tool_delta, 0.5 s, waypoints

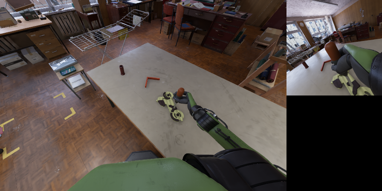R 197 492 346, -70 52 50, 49 -16 86, 1, tips 14 45 122, 23 62 123, 6 60 123, -10 45 58. Base. Head -5 54. Camera 1456, 0 81 59, 100 0 0

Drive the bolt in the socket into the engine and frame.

R471505510495505511499t498518492i499495499m500491495r500498500 B500500500
